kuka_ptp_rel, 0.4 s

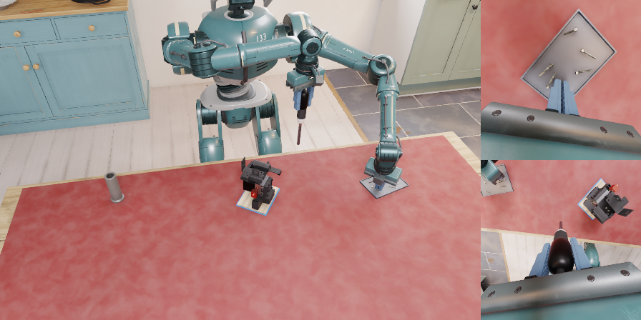R joints 108 -11 -84 76 -73 95 -110, 357 150 323, 0 1 -100, 34 -94 -1, 34. L joints 81 49 -111 68 88 -77 156, 486 425 21, -18 19 -97, 71 70 0, 3. Torso joints 383. Base. Camera 1342 -214 1029, -73 12 -68, 17 99 -1

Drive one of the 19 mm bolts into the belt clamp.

R: PTP_REL {A1 -1.52, A2 0.13, A3 -1.32, A4 1.37, A5 -1.16, A6 -1.57, A7 0.70}
R: GRIP(0.0)
L: PTP_REL {A1 3.88, A2 0.09, A3 3.97, A4 -0.75, A5 2.29, A6 -3.65, A7 -2.93}
L: GRIP(6.0)
